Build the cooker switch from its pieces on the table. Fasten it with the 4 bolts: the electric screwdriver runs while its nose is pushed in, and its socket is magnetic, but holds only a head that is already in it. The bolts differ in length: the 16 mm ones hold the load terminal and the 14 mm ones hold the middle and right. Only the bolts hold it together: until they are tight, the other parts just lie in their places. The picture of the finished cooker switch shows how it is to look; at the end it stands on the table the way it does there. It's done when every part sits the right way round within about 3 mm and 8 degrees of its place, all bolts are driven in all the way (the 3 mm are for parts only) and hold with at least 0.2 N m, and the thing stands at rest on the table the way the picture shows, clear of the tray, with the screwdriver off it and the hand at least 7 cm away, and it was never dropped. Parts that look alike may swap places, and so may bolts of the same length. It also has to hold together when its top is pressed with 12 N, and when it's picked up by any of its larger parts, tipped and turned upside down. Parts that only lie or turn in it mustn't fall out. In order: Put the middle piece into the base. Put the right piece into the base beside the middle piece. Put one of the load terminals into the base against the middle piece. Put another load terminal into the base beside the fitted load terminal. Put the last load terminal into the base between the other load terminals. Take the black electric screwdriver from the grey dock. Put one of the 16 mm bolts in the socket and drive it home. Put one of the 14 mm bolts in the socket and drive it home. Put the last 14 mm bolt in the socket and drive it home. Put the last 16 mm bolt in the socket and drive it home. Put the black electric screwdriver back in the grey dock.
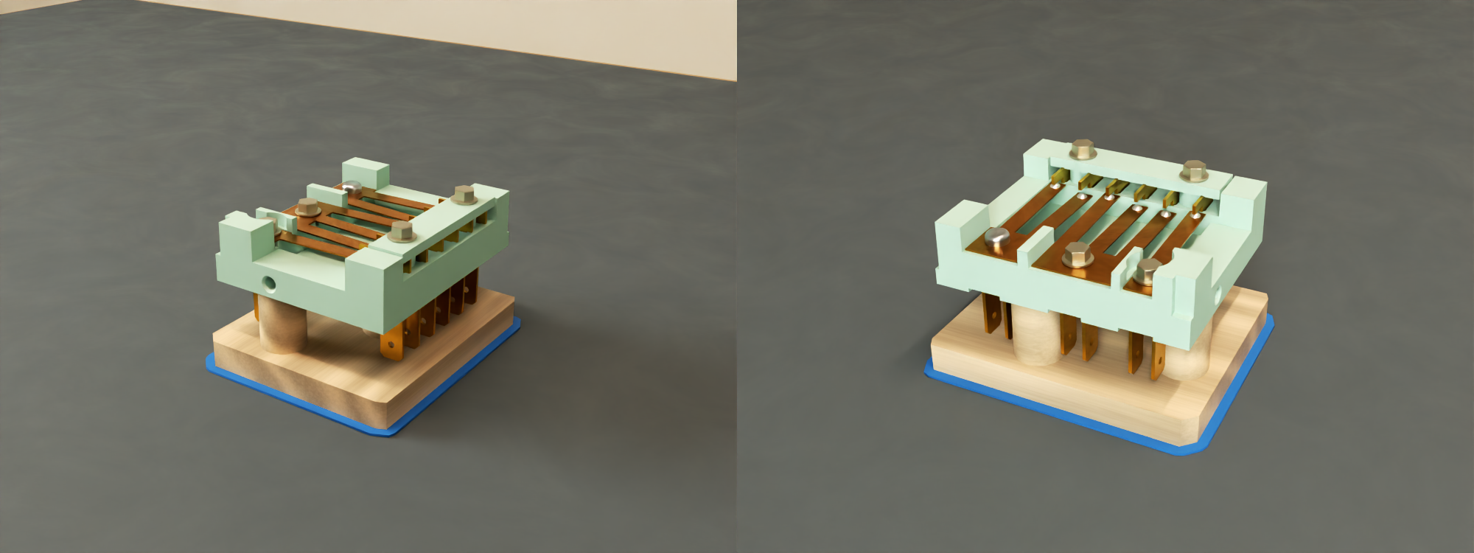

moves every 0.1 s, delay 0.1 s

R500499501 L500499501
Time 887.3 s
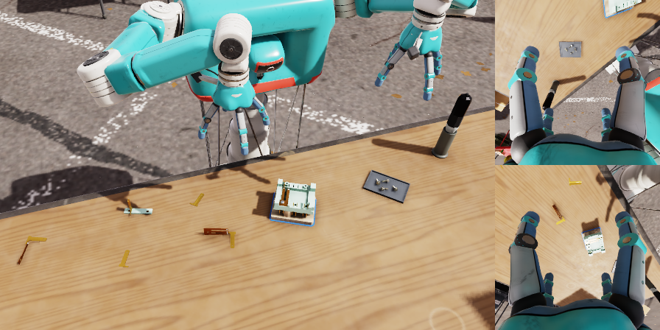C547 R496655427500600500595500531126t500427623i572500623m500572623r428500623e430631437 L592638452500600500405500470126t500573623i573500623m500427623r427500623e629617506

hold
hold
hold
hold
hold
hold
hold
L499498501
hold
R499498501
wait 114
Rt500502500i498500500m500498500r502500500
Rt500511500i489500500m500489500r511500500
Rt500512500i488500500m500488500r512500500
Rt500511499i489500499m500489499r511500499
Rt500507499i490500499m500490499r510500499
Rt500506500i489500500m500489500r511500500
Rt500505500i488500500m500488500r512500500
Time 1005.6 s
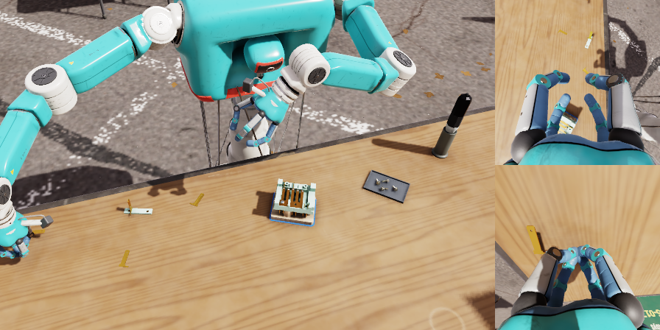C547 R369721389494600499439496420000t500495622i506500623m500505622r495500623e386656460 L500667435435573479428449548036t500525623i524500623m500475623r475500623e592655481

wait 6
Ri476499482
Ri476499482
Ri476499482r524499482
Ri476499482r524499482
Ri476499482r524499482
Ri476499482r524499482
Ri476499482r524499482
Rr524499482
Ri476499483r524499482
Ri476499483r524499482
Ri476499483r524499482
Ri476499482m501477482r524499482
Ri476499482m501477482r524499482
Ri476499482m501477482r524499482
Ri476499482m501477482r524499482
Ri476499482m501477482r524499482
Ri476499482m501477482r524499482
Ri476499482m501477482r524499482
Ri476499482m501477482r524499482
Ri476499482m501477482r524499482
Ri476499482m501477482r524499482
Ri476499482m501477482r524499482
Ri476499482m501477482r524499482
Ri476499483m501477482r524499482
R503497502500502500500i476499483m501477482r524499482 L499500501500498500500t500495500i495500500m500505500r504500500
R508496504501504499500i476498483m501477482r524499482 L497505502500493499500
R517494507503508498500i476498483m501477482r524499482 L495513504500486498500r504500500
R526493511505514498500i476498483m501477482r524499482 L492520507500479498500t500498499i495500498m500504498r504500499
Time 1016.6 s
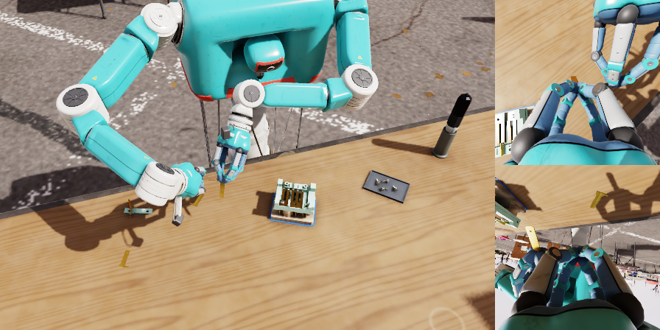C547 R473699428527569567435462566000t500495622i505500623m500505622r495500623e408659445 L489697427472569433417448481000t500504622i505500622m500493622r493500622e573668483

Rt501514491i477497483m503477482r523497483 Lm500529475
Rt501514491i477497483m503477482r523497483
Rt501514491i477497483m503477482r523497483
Rt501514491i477497483m503477482r523497483
Rt501514490i477497482m503477481r523497483 Li471500475
Rt501514490i477497482m503477481r523497483
Rt501514490i477497482m503477481r523497483
Rt501514491i477497483m503477482r523497483
Rt501514491i477497483m503477482r523497483
Rt501514491i477497483m503477482r523497483
Rt501514491i477497483m503477482r523497483
Rt501514491i477497483m503477482r522497484 Li472500476
Rt501514491i477497483m503477482r522497484
Rt501514491i477497483m503477482r522497484
Rt501514491i477497483m503477482r522497484
Rt501514491i477497483m503477482r522497484 Lm500530474
Rt501514491i477497483m503477482r522497484
Rt501514491i477497483m503477482r522497484 Li472499476
Rt501514491i477497483m503477482r522497484 Lr531499474
Rt501514491i477497483m503477482r522497484 Li472499477r531499474
Rt501514491i477497483m503477482r522497484 Li472499477r531499474
Rt501514491i477497483m503477482r522497484 Li472499477r531499474
Rt501514491i477497483m503477482r522497484 Li472499477m499530474r531499474
Rt501514491i477497483m503477482r522497484 Li472499477m499530474r531499474
Rt501514491i477497483m503477482r522497484 Li472499477m499530474r531499474
Rt501514491i477497483m503477482r522497484 Li472499477m499530474r531499473
Rt501514491i477497483m503477482r522497484 Li473499478m499530474r531499474
Rt501514491i477497483m503477482r522497484 Li473499478m499530474r531499474
Rt501514491i477497483m503477482r522497484 Li473499478m499530474r531499474
Rt501514491i477497483m503477482r522497484 Li473499478m499530474r531499474
Rt501514491i477496483m503477482r522497484 Li473499478m499530474r531499474
Rt501514491i477496483m503477482r522497484 Li473499478m499530474r531499474
Rt501514491i477496483m503477482r522497484 Li473499478m499530473r531499473
Rt501514491i477496483m503477482r522497484 Li473499478m499530473r531499473
Rt501514491i477496483m503477482r522497484 Li473499478m499530473r531499473
Rt501514491i477496483m503477482r522497484 Li473499478m499530473r531499473
Rt501514491i477496483m503477482r522496484 Li473499478m499530473r531499473
Rt501514491i477496483m503477482r522496484 Li473499478m499530473r531499473
Rt501514491i477496483m503477482r522496484 Li473499478m499530473r531499473
Rt501514490i477496483m503477482r522496484 Li473499478m499530473r531499473
Rt501514490i477496483m504477482r522496484 Li473499479m499530473r531499473
Rt501514490i477496483m504477482r522496484 Li473498479m499530473r531499473
Rt501514491i477496483m504477482r522496484 Li474498479m499530473r531499473
Rt501514491i477496483m504477482r522496484 Li474498479m499530473r531499473
Rt501514491i477496483m504477482r522496484 Li474498479m499530473r531499473
Rt501514491i477496483m504477482r522496484 Li474498479m499530473r531499473
Rt501514491i477496483m504477482r522496484 Li474498479m499530473r531499473
Rt501514491i477496483m504477482r522496484 Li474498479m499530473r531498473
Rt501514491i477496483m504477482r522496484 Li474498480m499530473r531498473
Rt501514491i477496483m504477482r522496484 Li474498480m499530473r531498473
Rt501514491i477496483m504477482r522496484 Li474498480m499530473r531498473
Rt501514491i477496483m504477482r522496484 Li474498480m499530473r531498473
Rt501514491i477496483m504477482r522496484 Li474498480m499530473r531498473
Rt501514491i477496483m504477482r522496484 Li474498480m499530473r531498473
Rt501514491i477496483m504477482r522496484 Li474498480m499531473r531498473
Rt501514490i477496483m504477482r522496484 Li474498480m499531473r531498473
Rt501514490i477496483m504477482r522496484 Lt499479483i474498480m499531472r531498473
Rt501514491i477496483m504477482r522496484 Lt499479483i474498480m499531472r531498473
Rt501514491i477496483m504477482r522496484 Lt499479483i474498480m499531472r532498473
Rt501514491i477496483m504477482r522496484 Lt499479483i474498480m499531472r532498472
Rt501514491i477496483m504477482r522496484 Lt499479483i474498480m499531472r532498472
Rt501509494i484498490m502484489r515498490 Lt499479483i475498480m499531472r531498472
Rt500502499i496499498m501496498r504499498 Lt499479483i475498480m499531472r531498472
Rt500499500i501500500m500501500r499500500 Li475498481m499531472r531498473
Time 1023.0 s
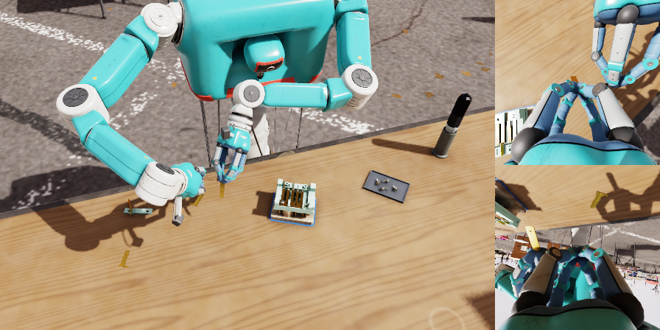C547 R473699428527569567435462566000t500495622i505500623m500505622r495500623e408659445 L488697427472569433417448481000t500504622i505500622m500493622r493500622e573668483

Rt500498500i503500500m500503500r498500500 Li475498481m499531472r531498473
Rt500497500i504500500m500503500r497500500 L500498501i475498481m499531472r531498473
Rt500495500i507500500m500505500r494500500 Li475498481m499531472r531498473
Rt500492500i509500499m500508500r491500499 Li475498481m499531472r531498473
Ri506500499 Li475498481m499531472r531498473
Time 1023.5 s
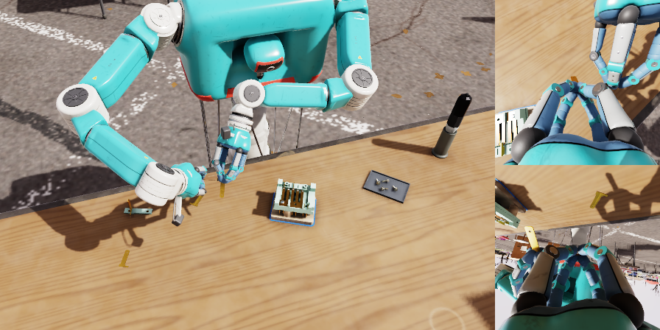C547 R473699428527569567435462566007t500490623i511500623m500510623r490500623e408659445 L489697427473569433417448481000t500504622i505500622m500493622r493500622e573668483

Rt500496500i503500500r496500500 Li475498481m499531472r531498473
Rt500499501m500502501 Li475498481m499531472r531498473
R500497500 Li475498481m499531472r531498473
R499495498 Li475498481m499531472r531498473
R498493495 Lt499478483i475498481m499531471r531498473
R496491494498499500500 Lt499478483i475498481m499531471r531498473
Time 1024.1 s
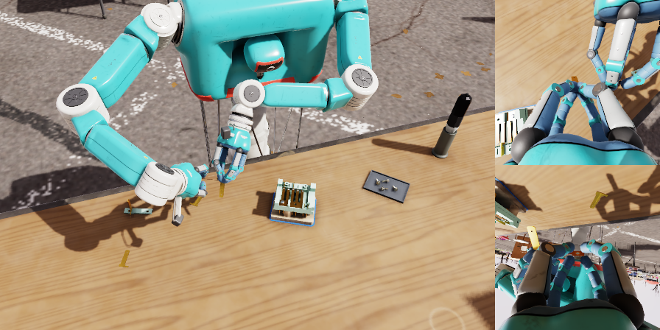C547 R472699428527569567435462566018t500485623i515500623m500516623r485500623e409658445 L489697427472569433417448481000t500504622i505500623m500493622r494500622e573668483

R495491495494498500500 L501498501501499500500t499478483i475497481m499531471r531498473
R495496501488495500500 L505498502503496502500t499478483i475497481m499531471r531498473
R497505510481491500500 L511498503506492506500t499478483i475497481m499531471r531498473
R498517521473487502500 L520499505510486510500t499478483i475497481m499531471r531498473
R498525529468483503500 L528500507514480512500t499478483i475497481m499531471r531498473
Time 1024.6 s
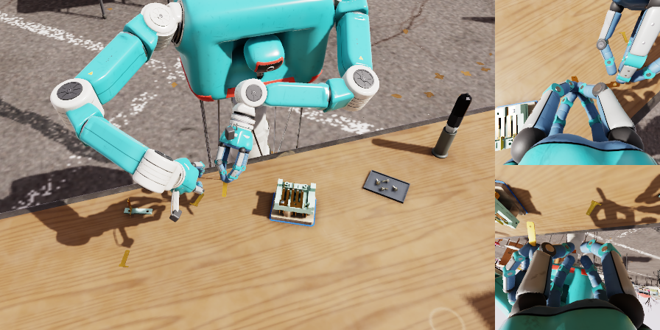C547 R470698427522580556430473566017t500485623i515500623m500516623r485500623e405655446 L491697428474571434420446473000t500504622i505500623m500493622r494500622e574669483

R498530534468481505500 L535500508517474514500t499478483i475497481m499531471r531498473
R499530533471482506500 L538499508519471515500t499478483i475497481m499531471r531498473
R500526526477485506500 L541498506519469514500t499478483i475497481m499531471r531498473
R501522519483489505500 L541497506518467513500t499478483i475497481m499531471r531498473e518505504
R501515511490493503500 L540497507517466511500t499478483i475497481m499531471r531498473e523494500
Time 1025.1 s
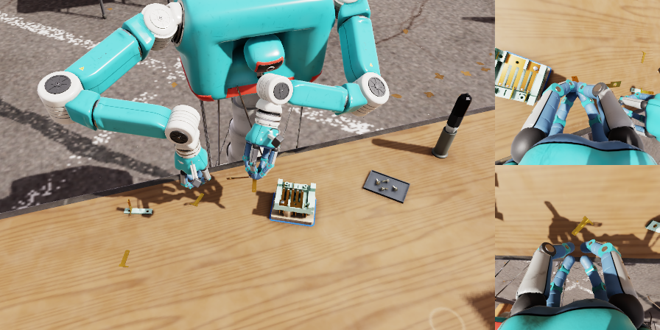C547 R469714442503599510412498548017t500485623i515500623m500516623r485500623e397655451 L511698432482584449461446425000t500504622i505500623m500494621r494500622e583677487

R500508505496497501500 L539497507516466510500t499478483i475497481m499531471r531498473e525487498
L539497507516465509500t499478483i475497481m499531471r531498473e526485499
L539498507515465507500t499478483i475497482m499531472r531498473e525486501
L536501506513467505500t499478483i475497482m499531472r531498473e524484502
L531503505510472504500t499478483i475497482m499531472r531498473e522484502
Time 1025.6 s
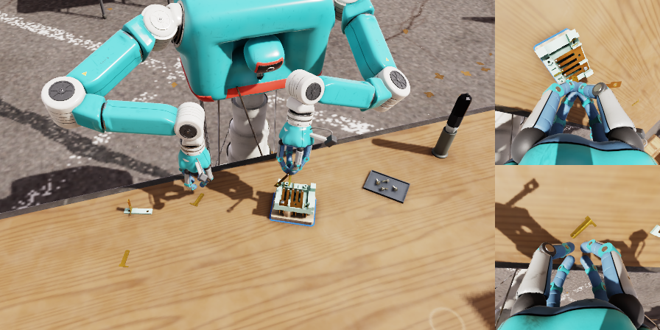C547 R469719444501600500409500542017t500485623i515500623m500516623r485500623e397658451 L533698436493594468527471408000t500504622i505500623m500494621r494500622e596671487

L523505504508479502500t499478483i475497481m499531471r531498473
L515506503505486501500t499478483i475497481m499531472r531498473
L507506502502493501500t499478483i475497481m499531472r531498473
L502504502501498500500t499478483i475497481m499531472r531498473
L500501502t499478483i475497481m499531472r531498473
